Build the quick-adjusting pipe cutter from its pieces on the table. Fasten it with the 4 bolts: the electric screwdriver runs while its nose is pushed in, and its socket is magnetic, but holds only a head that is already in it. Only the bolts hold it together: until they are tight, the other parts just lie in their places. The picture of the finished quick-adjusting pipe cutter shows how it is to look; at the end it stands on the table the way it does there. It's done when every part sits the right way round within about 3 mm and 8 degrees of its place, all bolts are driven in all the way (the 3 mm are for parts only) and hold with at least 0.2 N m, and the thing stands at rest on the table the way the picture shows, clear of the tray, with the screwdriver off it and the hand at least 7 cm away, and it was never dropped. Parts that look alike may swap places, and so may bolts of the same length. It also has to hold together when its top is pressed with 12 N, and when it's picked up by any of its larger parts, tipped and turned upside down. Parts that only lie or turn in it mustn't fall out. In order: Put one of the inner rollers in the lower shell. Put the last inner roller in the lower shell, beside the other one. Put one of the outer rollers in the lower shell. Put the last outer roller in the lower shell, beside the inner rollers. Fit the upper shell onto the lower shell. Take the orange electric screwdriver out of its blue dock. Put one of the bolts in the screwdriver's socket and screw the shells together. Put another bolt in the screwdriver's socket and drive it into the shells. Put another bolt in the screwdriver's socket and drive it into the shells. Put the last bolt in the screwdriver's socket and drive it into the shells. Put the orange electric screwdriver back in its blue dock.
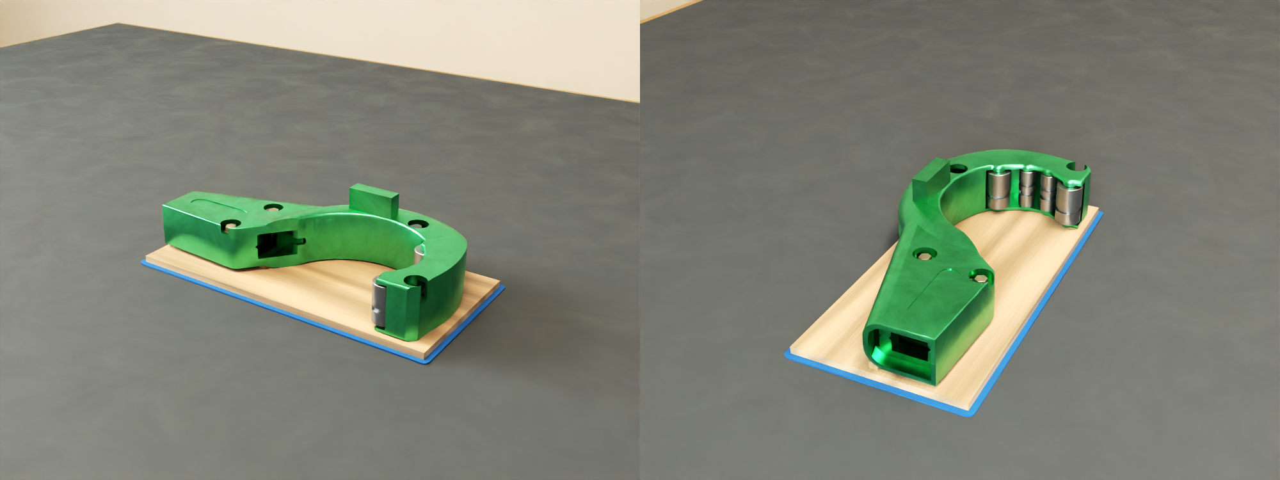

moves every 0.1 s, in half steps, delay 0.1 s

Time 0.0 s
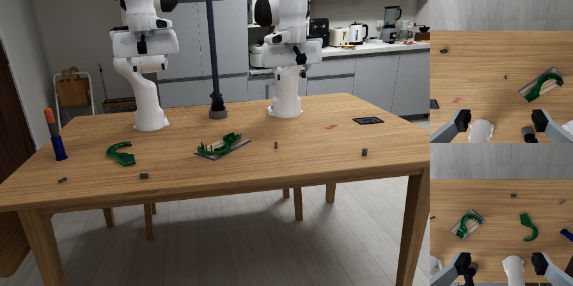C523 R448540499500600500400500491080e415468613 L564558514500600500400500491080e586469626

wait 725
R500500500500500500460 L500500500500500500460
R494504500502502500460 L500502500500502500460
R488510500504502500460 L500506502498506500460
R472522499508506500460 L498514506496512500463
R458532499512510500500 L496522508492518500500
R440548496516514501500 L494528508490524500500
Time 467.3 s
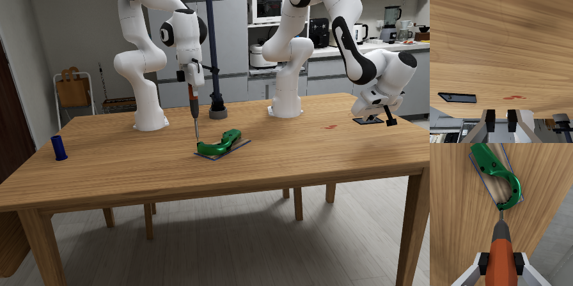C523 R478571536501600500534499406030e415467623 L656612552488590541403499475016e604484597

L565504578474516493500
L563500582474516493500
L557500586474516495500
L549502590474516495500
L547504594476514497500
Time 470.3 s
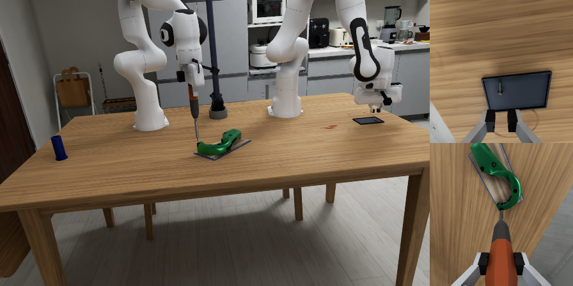C523 R478572535501600500534500406030e416467622 L684621597499600500400499503016e621479616

R502508500
R500508500
R500508500
R500508500
R500508500
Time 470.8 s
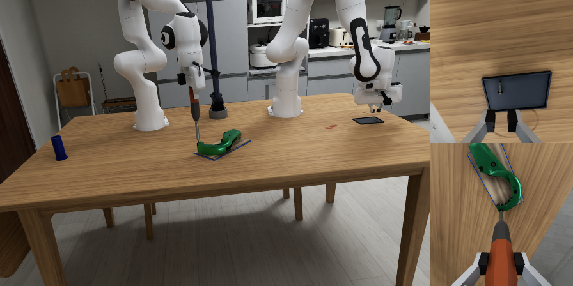C523 R478574535501600500534499406030e417467621 L684621597499600500400499503016e621479616

R500506500
R500504500
R500502500
R500502498
R500502498
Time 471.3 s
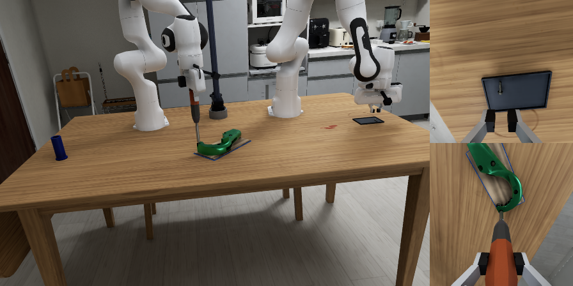C523 R478576535501600500534499406030e417468620 L684621597499600500400499503016e621479616

R500504500
R500506502
R500508502
R500506500
R500506500
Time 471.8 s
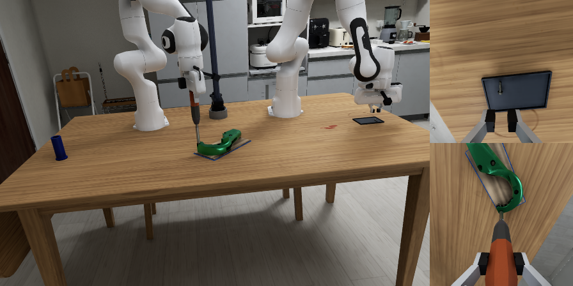C523 R478578535501600500534499406030e418468619 L684621597499600500400499503016e621479616

R500508500
R500506500
hold
hold
hold
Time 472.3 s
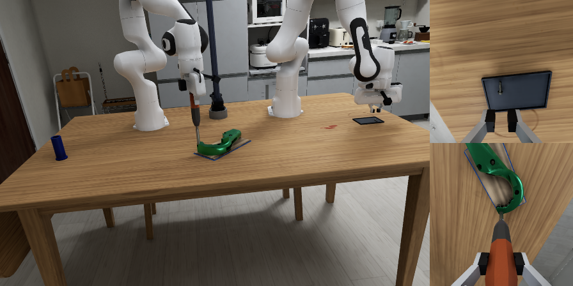C523 R478579535501600500534500406030e418468618 L684621597499600500400499503016e621479616

hold
hold
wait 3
R500504500
R500506500
R500508500
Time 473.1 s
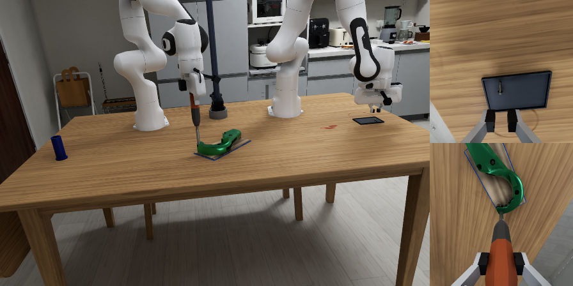C523 R479579535501600500534500406030e418468618 L684621597499600500400499503016e621479616

R500508500
R500508500
R500508500
R500510500
hold
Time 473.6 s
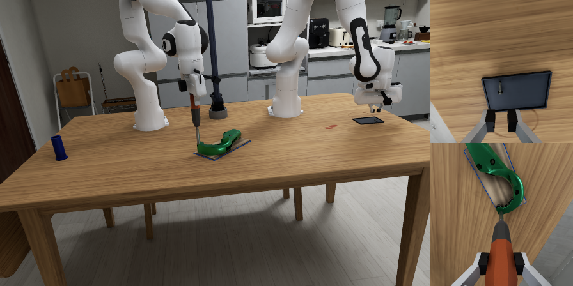C523 R479580535501600500534500406030e419468618 L684621597499600500400499503016e621479616

hold
R500510500
hold
R500510502
R498510502
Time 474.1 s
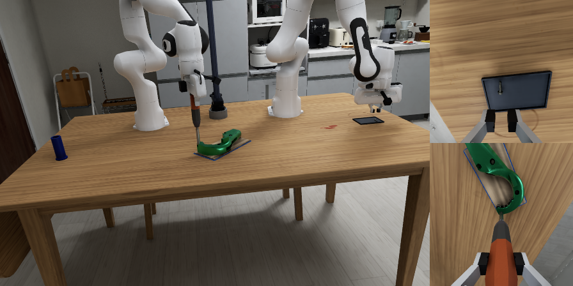C523 R479580535500600500534500406030e419468617 L684621597499600500400499503016e621479616

hold
R500512500
hold
hold
hold
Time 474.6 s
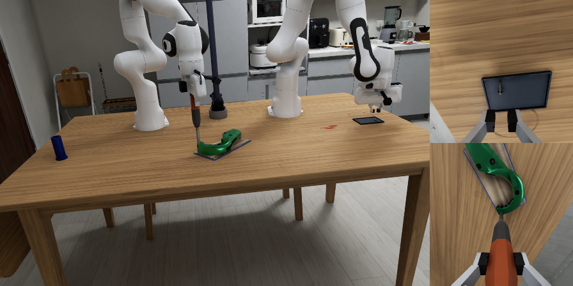C523 R479581535500600500534500406030e419468617 L684621597499600500400499503016e621479616

hold
hold
hold
R498512502
hold
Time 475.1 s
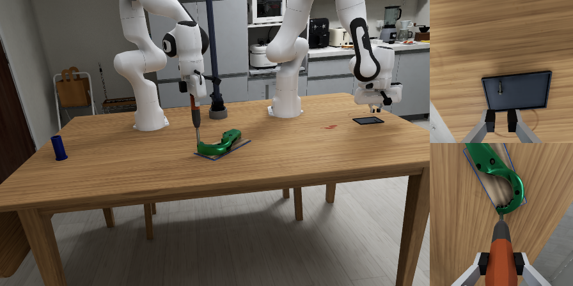C523 R479581535500600500534500406030e419468617 L684621597499600500400499503016e621479616

hold
hold
R500510500
hold
R500510500
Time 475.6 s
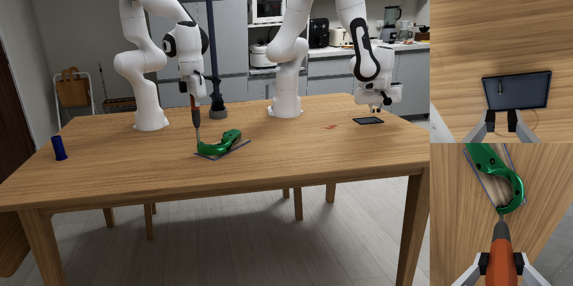C523 R479581535500600500534500406030e419468617 L684621597499600500400499503016e621479616

hold
R498512502
hold
hold
R500510500
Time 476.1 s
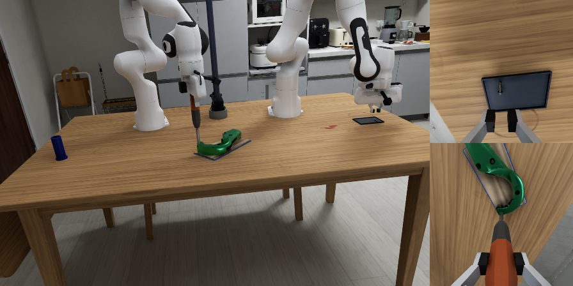C523 R479581535501600500534500406030e419468617 L684621597499600500400499503016e621479616

hold
hold
hold
R500512502
hold
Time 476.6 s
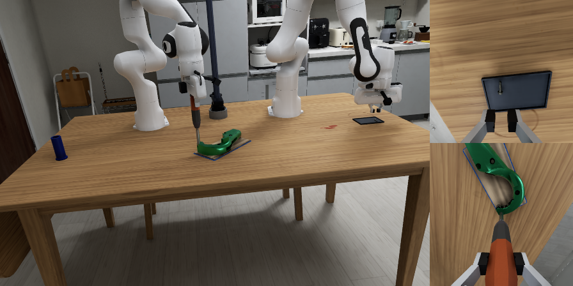C523 R479581535500600500534500406030e419468617 L684621597499600500400499503016e621479616

hold
R498510500
hold
hold
R500510502
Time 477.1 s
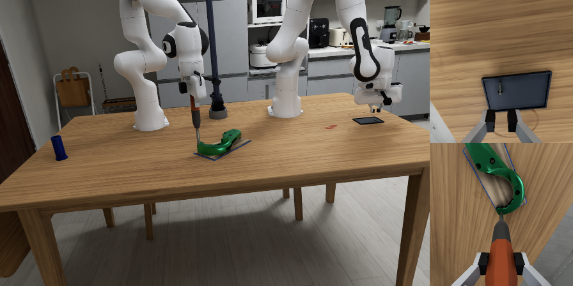C523 R479582535501600500534500406030e419468617 L684621597499600500400499503016e621479616

R500512502
hold
hold
hold
hold
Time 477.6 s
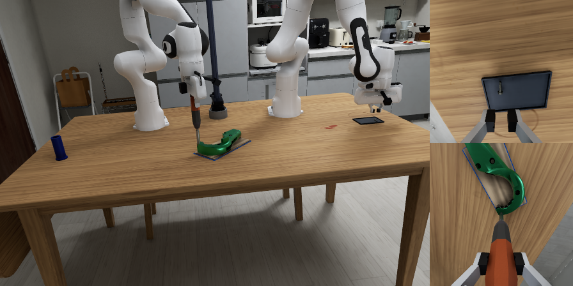C523 R479582535500600500534500406030e420468617 L684621597499600500400499503016e621479616

hold
hold
hold
hold
hold
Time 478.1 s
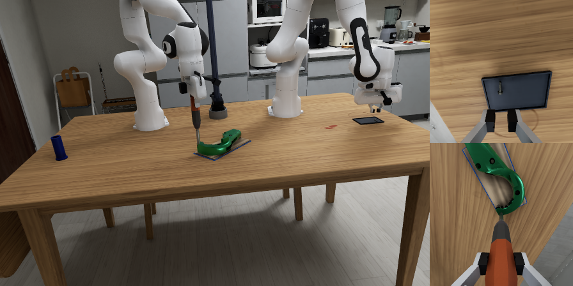C523 R479582535501600500534500406031e419468617 L684621597499600500400499503016e621479616

hold
hold
hold
hold
hold
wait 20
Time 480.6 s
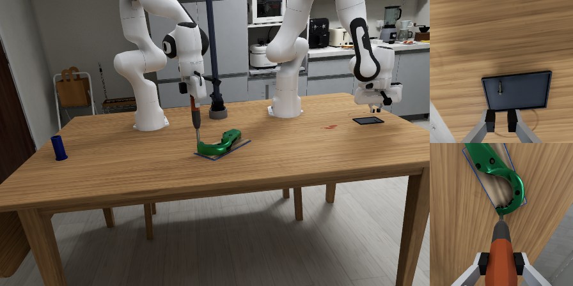C523 R479582535501600500534500406031e420468617 L684621597499600500400499503016e621479616

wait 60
L500506500
L502516502500498500500
L502528502
L502534502
L500532502
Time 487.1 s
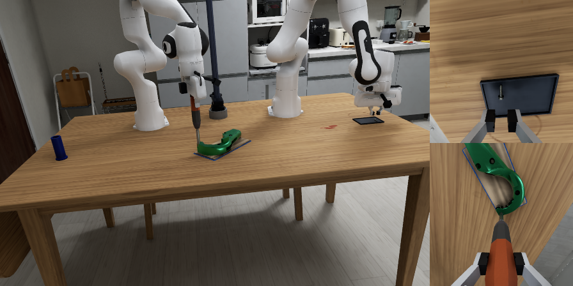C523 R479582535501600500534500406031e419468617 L684626597499600500400499502016e623481614

L500524500
L500514498500498500500
L500510500
L500506500
L500506500
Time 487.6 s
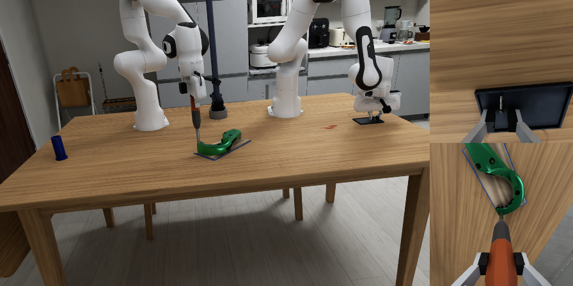C523 R479582535501600500534500406031e419468617 L684631597499600500400499501016e628485612

L500504498
L500504500
hold
L500504500
L500504500
L500504500
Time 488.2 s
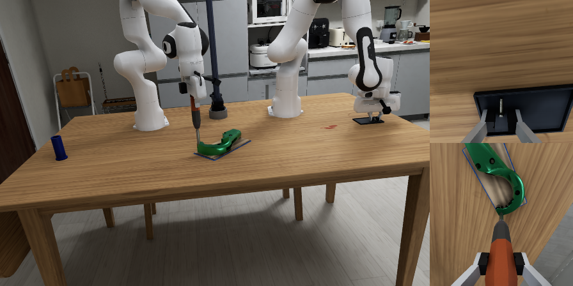C523 R479582535501600500534500406031e420468617 L684631597499600500400499501016e629485611

hold
hold
hold
hold
hold
hold
L500502500
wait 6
L500500500
L500498502
L500496502
hold
hold
hold
hold
hold
L500500498
L500502498
L500502498
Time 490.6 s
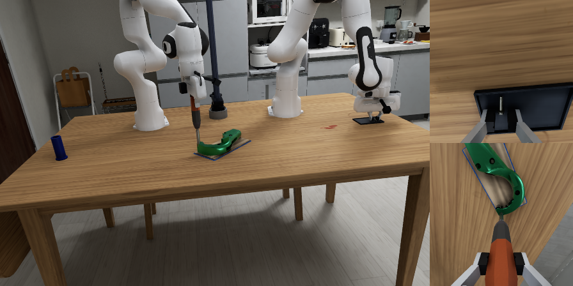C523 R479582535501600500534500406031e420468617 L684631597499600500400499501016e628485611

L500502498
hold
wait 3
L500500500500500500484
hold
hold
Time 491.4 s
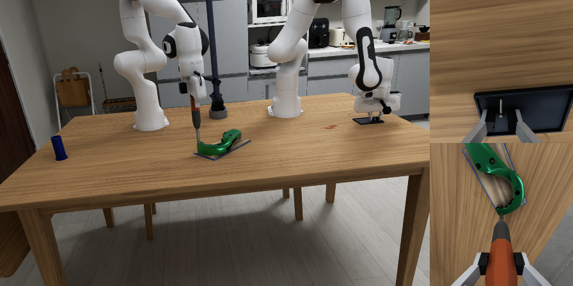C523 R479582535501600500534500406031e420468617 L684631597499600500400499501016e629485611

hold
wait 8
L500498500
L500490500
L500484502
L500488508
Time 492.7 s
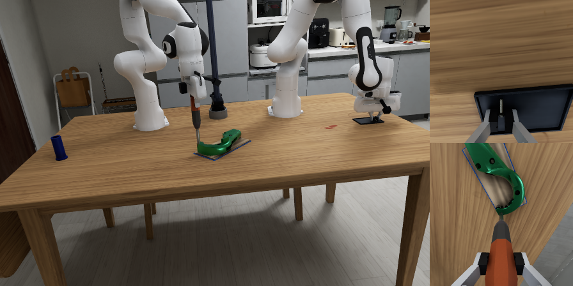C523 R479582535501600500534500406031e420468617 L684630597499600500400499501008e627484612

L500500514
L498510514
L498512508
L500510502
L500506500
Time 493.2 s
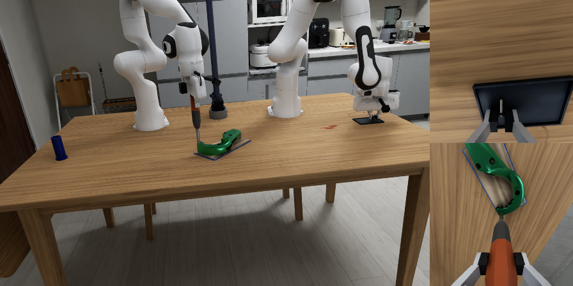C523 R479582535501600500534500406031e419468617 L684631599499600500400499501008e629484612

L500504500
hold
hold
L500502500500500500515
L500502500500500500506
hold
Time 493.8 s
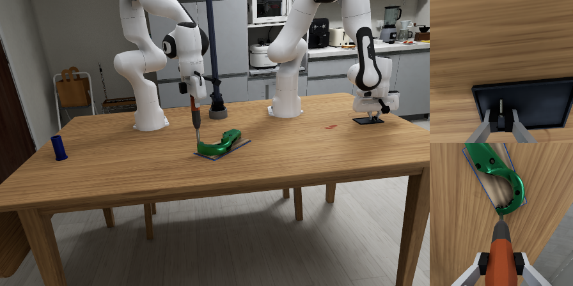C523 R479582535501600500534500406031e420468617 L684631599499600500400499501012e629485612

L500502500
hold
hold
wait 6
L498496500
L498490500
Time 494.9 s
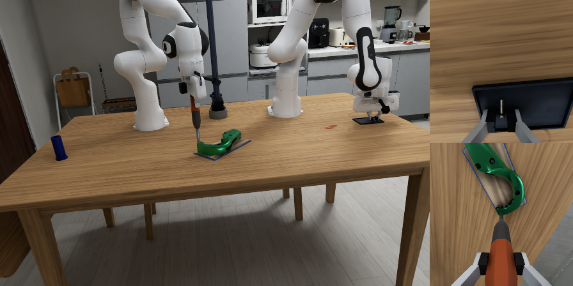C523 R479582535501600500534500406031e419468617 L684631599499600500400499501014e629485612

L500476494
L502464488
R498510500 L501462482
L499470476
L499478478
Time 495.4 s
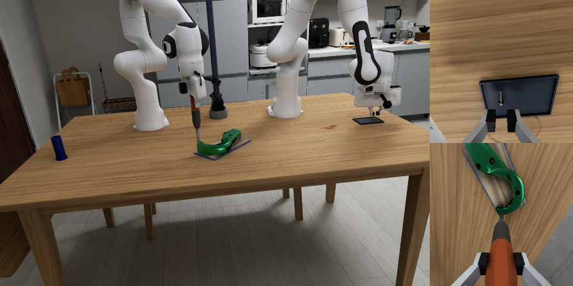C523 R479582535501600500534500406031e420468617 L684624595499600500400499501014e622480615

L500486486
L500492494
hold
hold
hold
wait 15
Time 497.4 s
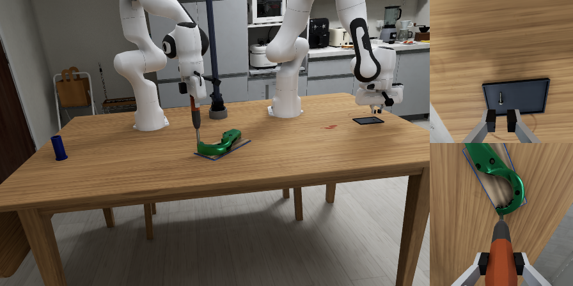C523 R479582535501600500534500406031e419468617 L684621594499600500400499501014e621479615

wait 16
R500508502 L500502500500500500496
R500500500 L500510502
R500488500 L500520502
R500468498 L500530502500498500500
R502448500e489496532 L500534502
R520430509 L500530502
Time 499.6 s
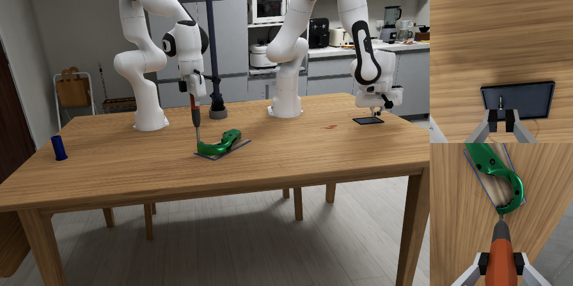C523 R479578535501600500534500406031e418468620 L684626594499600500400499500010e625483612

R539432523 L502522500
R563444542 L502514500
R576462559 L500508502
R578472569 L500504500
R572474572 L500504502
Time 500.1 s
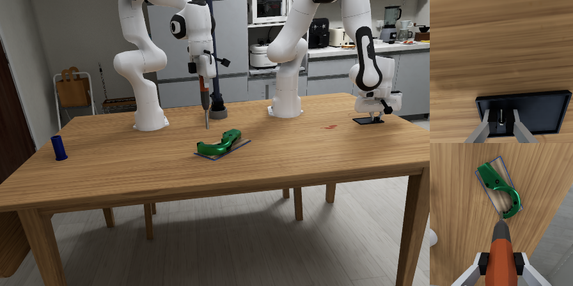C523 R493564545500600500534500406031e417467627 L684631594499600500400499500010e628485611

R568474574 L500504502
R562476574
R554474576 L500502500
R549472578 L500502500
R544478577
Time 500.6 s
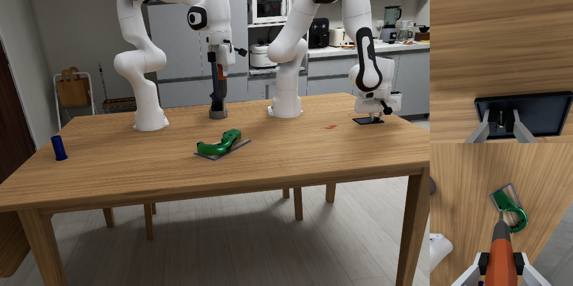C523 R509558565501600500534499406031e417467632 L684631594499600500400499500010e628485611

R538484571
R528488559
R522490549
R515494533
R509494520
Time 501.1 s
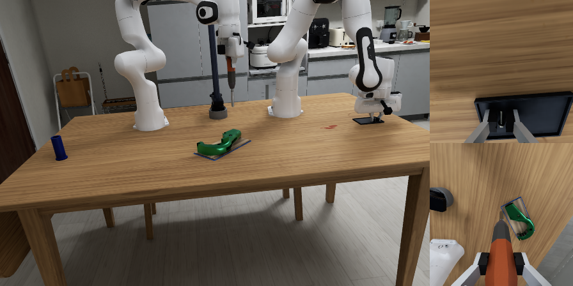C523 R518554582501600500534499406031e416467635 L684631594499600500400499500010e628485611

R504496508
hold
hold
R500498500
hold
hold
L500500498
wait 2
